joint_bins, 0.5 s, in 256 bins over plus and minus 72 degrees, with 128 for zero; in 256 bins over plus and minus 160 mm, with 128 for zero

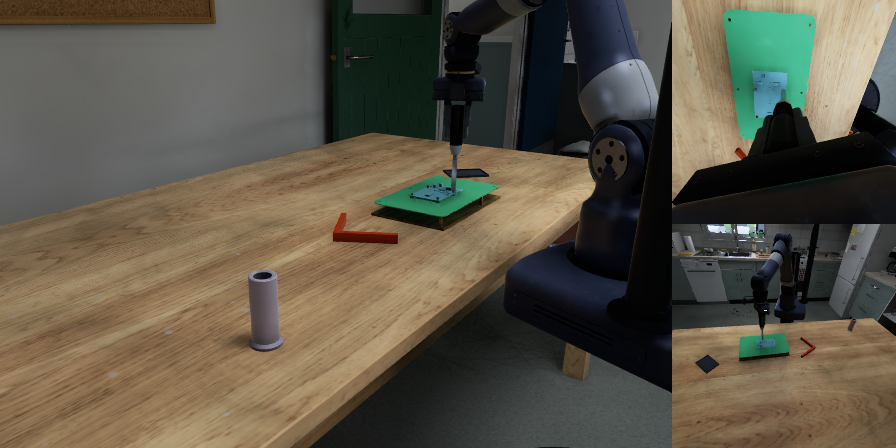R joints 13 35 74 0 72 39, 542 -109 184, 0 0 -100, -79 -62 0, 28. Torso joints 430. Base. Camera -385 862 417, 78 -53 -33, -57 -82 -1

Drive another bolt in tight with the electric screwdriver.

128 129 129 128 127 128 0 128 128 128 128
